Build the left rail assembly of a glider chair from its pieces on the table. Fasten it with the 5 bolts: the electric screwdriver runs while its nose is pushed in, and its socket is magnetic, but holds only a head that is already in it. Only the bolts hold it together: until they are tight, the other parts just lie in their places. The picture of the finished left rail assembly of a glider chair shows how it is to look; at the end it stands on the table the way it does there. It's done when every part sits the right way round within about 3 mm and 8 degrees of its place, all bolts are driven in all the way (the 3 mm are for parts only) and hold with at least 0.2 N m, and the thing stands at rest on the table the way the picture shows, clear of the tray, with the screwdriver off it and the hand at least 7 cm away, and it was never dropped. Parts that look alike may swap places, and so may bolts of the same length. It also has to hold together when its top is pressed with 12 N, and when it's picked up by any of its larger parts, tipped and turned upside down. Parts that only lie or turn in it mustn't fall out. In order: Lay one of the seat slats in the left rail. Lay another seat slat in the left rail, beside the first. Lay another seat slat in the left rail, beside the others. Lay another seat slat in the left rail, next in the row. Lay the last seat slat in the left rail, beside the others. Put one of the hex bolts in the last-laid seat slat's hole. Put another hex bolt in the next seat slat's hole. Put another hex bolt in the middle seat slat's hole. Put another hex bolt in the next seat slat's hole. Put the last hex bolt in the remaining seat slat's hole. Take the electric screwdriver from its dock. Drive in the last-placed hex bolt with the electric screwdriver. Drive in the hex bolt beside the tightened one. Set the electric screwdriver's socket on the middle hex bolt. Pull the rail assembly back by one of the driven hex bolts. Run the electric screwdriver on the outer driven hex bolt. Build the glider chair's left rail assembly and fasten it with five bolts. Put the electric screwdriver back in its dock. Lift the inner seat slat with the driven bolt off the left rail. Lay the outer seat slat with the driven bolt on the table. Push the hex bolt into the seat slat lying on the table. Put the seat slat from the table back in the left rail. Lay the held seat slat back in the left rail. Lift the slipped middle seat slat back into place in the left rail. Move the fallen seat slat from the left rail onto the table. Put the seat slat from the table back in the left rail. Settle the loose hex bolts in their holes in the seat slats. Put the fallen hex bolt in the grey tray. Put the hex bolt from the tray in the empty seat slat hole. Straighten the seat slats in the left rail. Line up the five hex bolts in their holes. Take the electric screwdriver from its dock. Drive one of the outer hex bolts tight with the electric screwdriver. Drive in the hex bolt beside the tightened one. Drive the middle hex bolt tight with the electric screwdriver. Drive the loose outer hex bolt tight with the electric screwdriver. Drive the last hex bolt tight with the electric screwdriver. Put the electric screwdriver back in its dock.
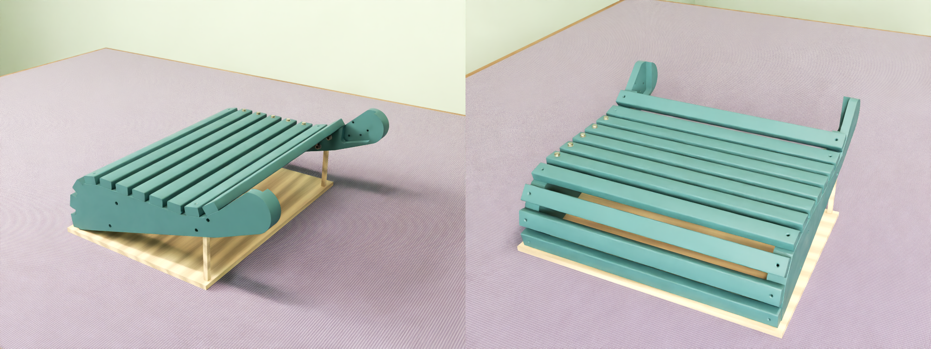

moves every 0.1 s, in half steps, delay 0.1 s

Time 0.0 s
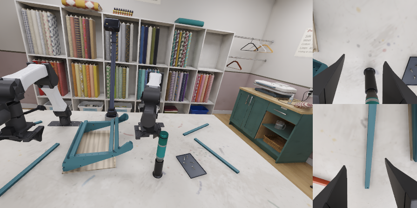C522 R366610384501600501599499514075 L492609406499600500599501514075

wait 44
R500504492498502501469
R499510475493508502500
R500518450487516502500
R500528421478526504500
R503538392470534504500
R503546370463540504500
R503544370462540503500
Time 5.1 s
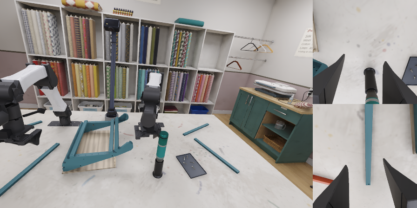C522 R366612378501600495600500507057 L492609406499600500599501514075

R502536382464538502500
R499526404470530502500
R498516429
hold
hold
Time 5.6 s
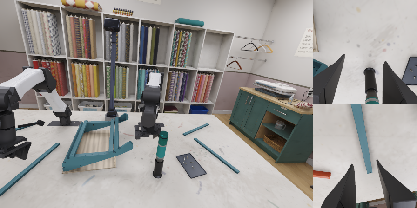C522 R367617365498598481600500492044 L492609406499600500599501514075

R493506475493508502500
hold
hold
hold
hold
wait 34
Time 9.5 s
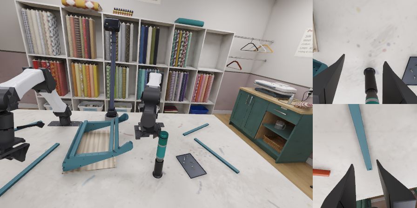C522 R367617363498598479599500490044 L492609406499600500599501514075

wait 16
R493514490
R493524496499504502500
R492548500501504502500
R491580503
R490604507506504502500
R491610502
R492600493
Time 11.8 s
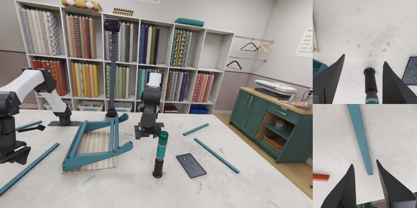C522 R367623364498598481599501490044 L492609406499600500599501514075

R494586486496504501500
R494572486
R493554488
R493540490
hold
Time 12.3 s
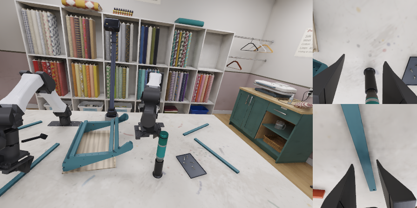C522 R367634364498598481599500490044 L492609406499600500599501514075

R493526496
hold
hold
hold
R491522503504504501460
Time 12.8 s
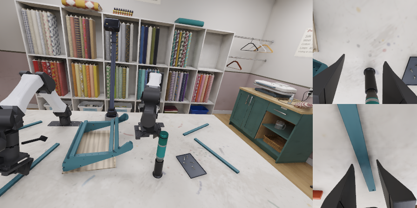C522 R367635363498598479599500490044 L492609406499600500599501514075

R491522503504504501460
R493522504504504501472
hold
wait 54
L498500499500500500469
L485492502496498505500
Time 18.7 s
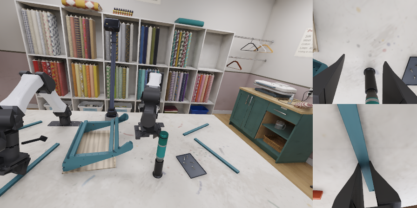C522 R367636363498598478599500490018 L492609406499600500599501514075

L466482502493496510500
L436470504486492521500
L405456505480488532500
L375442507473484542500
L355432503471480550500
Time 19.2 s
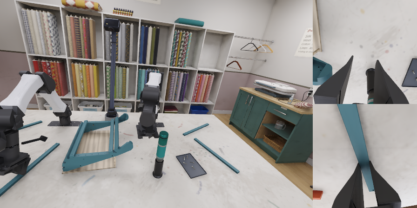C522 R367636363498598478599500490018 L489608406495600499599505515044

L346432500471478556500
R493520504 L342436497472476560500
R492496498499504502500 L340444492474476561500
R492462493494504500500 L340452484473478563500
R496436493494504498500 L343456473473478563500
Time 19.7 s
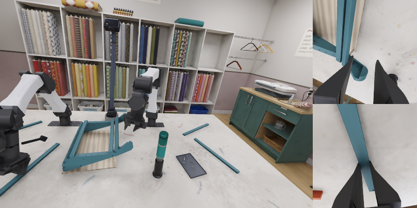C522 R367636363498598478599500490018 L467599407472595483593531520044

R500412494493504494500 L349462462471478562500
R510390495493504488500 L359468454471478562500
R523378494492504479500 L369470451470478560500
R540376499493504467500 L377468449470478558500
R556382508497504453500 L386464450470480558500
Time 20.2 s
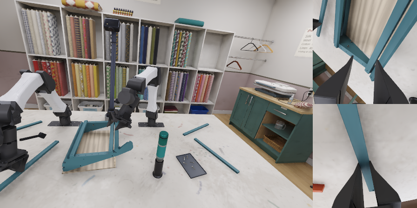C522 R368629362500597477599498489018 L446597405450582470579557524044

R569388514502504444500 L393458452470480560500
R575392520504502437500 L400452456470482560500
R578386527505502433500 L408446465472484560500
R580378532506502431500 L412438474473488563500
R579366536506500429500 L417428484473490563500
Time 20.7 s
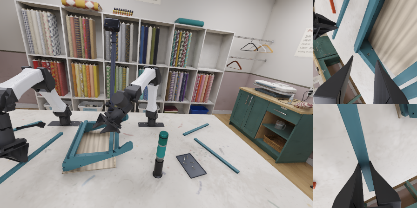C522 R376616362521595477596476488018 L430598399436564457560576524044

R579356538505500426500 L423422494474494565500
R577352542505498426500 L428416504476496566500
R574350545507498425500 L434412512480500567500
R573352549509496426500 L441410524482502568500
R573352551509496426500 L448408535484506568500
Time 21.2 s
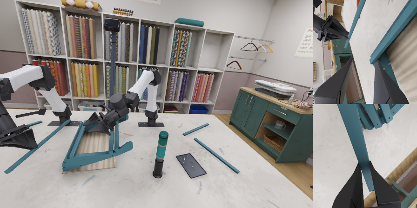C522 R386601366551584481584447487018 L419594398424541449536591519044

R577360552511492426500 L455408545486510569500
R583368558511488426500 L463408556488514569500
R586376556511486426500 L472406567488518567500
R587384557511484428500 L482404576490522568500
R586398556513482429500 L492408585491526566500
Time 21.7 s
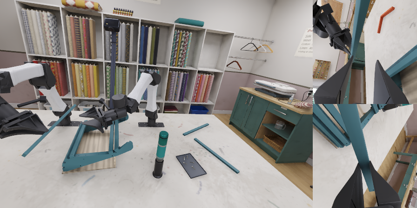C522 R397585372576564488562423486018 L412585404415513450507599514044

R584412554510478432500 L500412594492528562500
R572426546507480440500 L505420589492528554500
R556438537505482449500 L508434579495526544500
R537446530501486461500 L507450562
R523452521 L506466543498516522500
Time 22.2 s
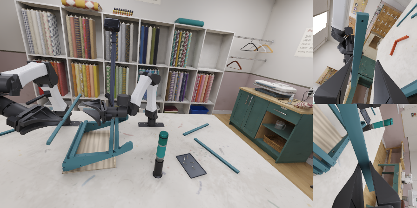C522 R408576379592539499539409484018 L411573416410486460479597512044

hold
hold
hold
L499504512501504502500
hold
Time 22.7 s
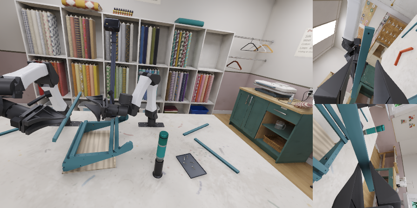C522 R411574380595531502531406485018 L412568420409477465471595511044

R506472516
hold
R506472516498496491500
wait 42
L495508503
L485504494504500501500
L473502484504498501500
L459498477504496501500
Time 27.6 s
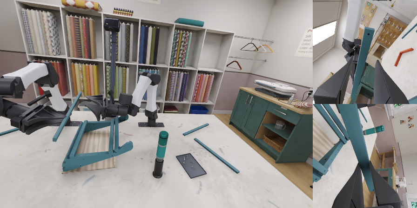C522 R411574380595531502531406485018 L412568420409476465471595511044

L450490473501494502500
L448484470
L454486472
L462494474
L471502477
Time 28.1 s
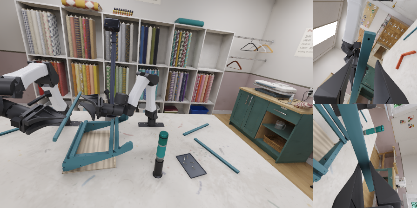C522 R411574380595531502531406485018 L406566418410474465469594511044

hold
hold
hold
hold
hold
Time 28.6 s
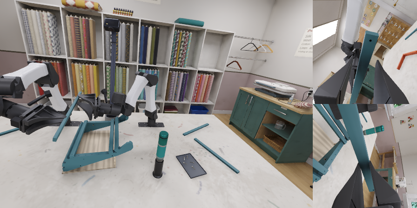C522 R411574380595531502531406485018 L404566416411475463469594511044

L490506491501498498460
L490506491501498498460
L490506493499498498463
L490506493
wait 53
R504476514500496494526 L490504493
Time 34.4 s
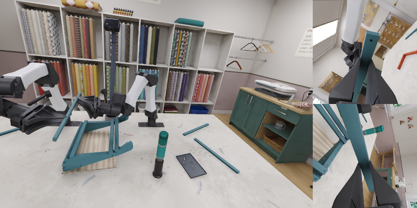C522 R411574380595531502530406485018 L404566416411475463469594510018

R504480514 L491498495498500499500
R502486509499498496500 L491494495
R494490500 L492488498495500503500
R483492493499500498500
R468492488
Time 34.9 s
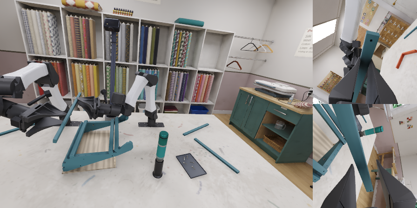C522 R411574380595530502530406485044 L404566416410476463470595512018

R454488486 L492488498
R437488486501502496500
R422500483501504502500 L485496494497498497500
R409520482499506510500 L474510488499496489500
R395540473490510520500 L461530482500494479500
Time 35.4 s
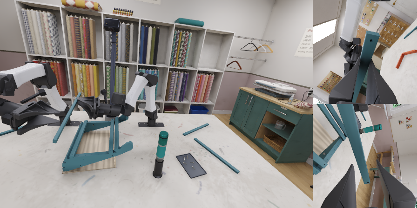C522 R404572377595531499530406487044 L404567416410476463470595512018

R380562461481514528500 L446554478504492466500
R365580454475516536500 L436574475505490454500
R355592449471518542500 L432590476506488443500
R346596450470518545500 L437598479506488437500
R338596456471516548500 L444594484505490435500
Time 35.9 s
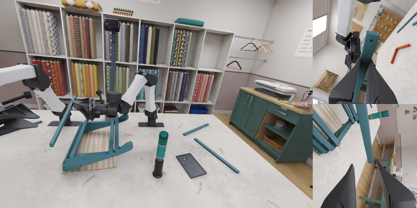C522 R386578372591539488538408491044 L397572414409489461482598513018

R334594463473514550500 L457582489501490434500
R331592471475512551500 L470566497498492435500
R329590479477510551500 L480554505496494434500
R325586486479510550500 L492548514496496434500
R323584494481508551500 L503542520496498434500
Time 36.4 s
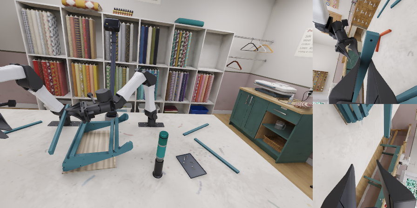C522 R361590366579556473557418497044 L390583413411518457512598515018

R320584501485506552500 L515534525497500432500
R320584510487506550500 L528528531497500432500
R318580515491504552500 L541520537497502432500
R318574524494502550500 L552514542497504432500
R319568534495502551500 L563512548499506433500
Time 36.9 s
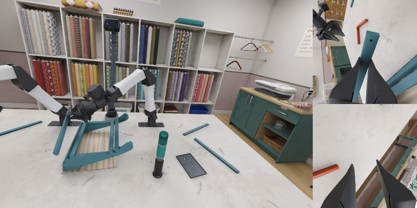C522 R334600368562569463574433497044 L389592417422547458544588517018

R329562541497500547500 L569510548500506435500
R352552544500500542500 L569510543502506442500
R374546540502498536500 L566510538503506449500
R394542535503496532500 L561510535503506455500
R403540532504496528500 L557510532504506459500
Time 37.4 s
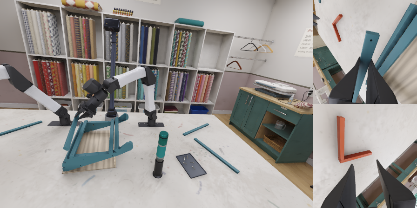C522 R309608374544580460586450495044 L397596423440570462570569518018

R409538534503496526500 L554508530503506461500
R408536536503498524500 L552510530504506464500
R406534537503498524500 L550510527504506464500
R397536545507500527500 L556514531507506460500
R382542559510500530500 L568516537510506453500
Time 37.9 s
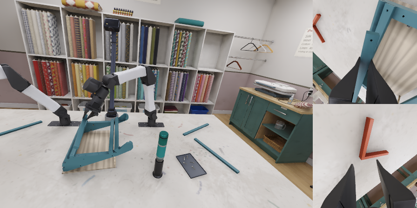C522 R297612380535585462591460494044 L405600428454582466582553519018

R367546576511498533500 L581518543514506446500
R354546591515498536500 L594522550518506441500
R348546605516498536500 L603524555521506435500
R348546618519496535500 L608526557523506436500
R354542626521494533500 L604530556524504438500
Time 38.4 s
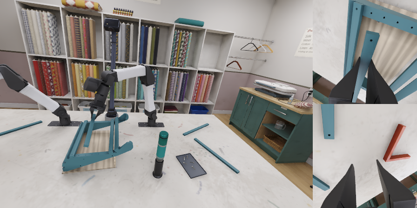C522 R279617392523591466596472490044 L415601433474593473593532520018

R363538633524494532500 L595540551523504444500
R372536637526492531500 L577546542517504455500
R382532640527492529500 L550544527510504472500
R395528632526492526500 L531540515503504484500
R415524612523492521500 L518538509
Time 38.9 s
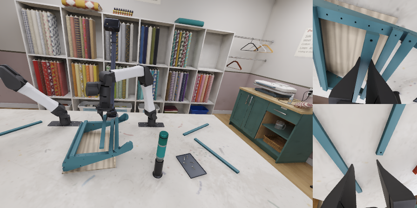C522 R259622413509597476598488487044 L428606441498599484598506521018

R435522585521492514500 L508528502
hold
R474520532
hold
hold
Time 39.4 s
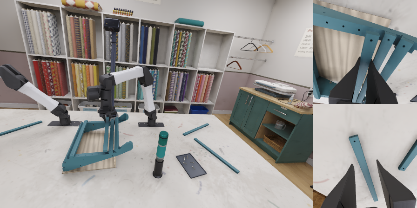C522 R250623427501599485599497488044 L431611442502599486598501521018

hold
hold
R489508501501498502500
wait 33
L501504498496502499500
L498506499500500500500
L494510498502498499500
L494512500504496499500
hold
hold
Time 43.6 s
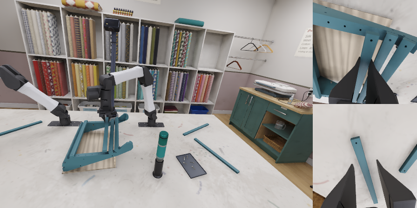C522 R249624428501599486599497489044 L430611442501599486598502521018

hold
hold
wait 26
L497502497500498500509
L499498498
L499496496498500501500
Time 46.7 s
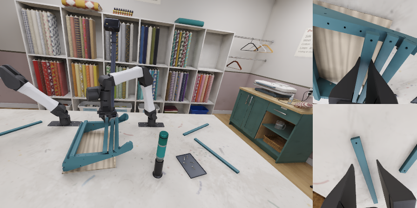C522 R249624428501599486599497489044 L430612442502599487598501522018

L499496498
L499502498500500500509
L498512499503500497500
L498520499504500495500
L498526499506500493500
L498530499507500492500
L498532499507500492500
L498526499507500492500
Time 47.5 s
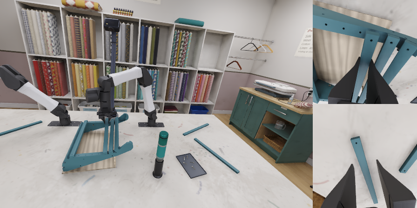C522 R249624428501599486599498489044 L430613442504599489598499522019

hold
hold
hold
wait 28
L498512499502500499514
L499506498501500498505
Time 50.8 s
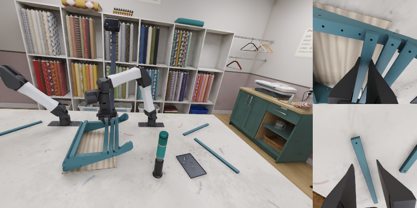C522 R249624428501599486599498489044 L430615442506599490598497522019

L499498498500500500500
L506498502501500498497
L506496502
L504482501497500503497
L502468501493500508500
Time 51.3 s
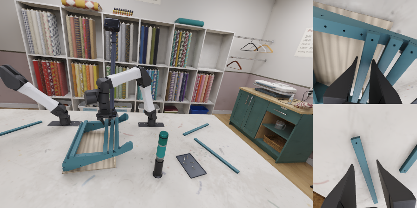C522 R249624428501599486599498489044 L430615442505599490598498522028

L502454501490500512500
L502440501487500515500
L504432501485500516500
L504434501487500517500
L506448502490500514500
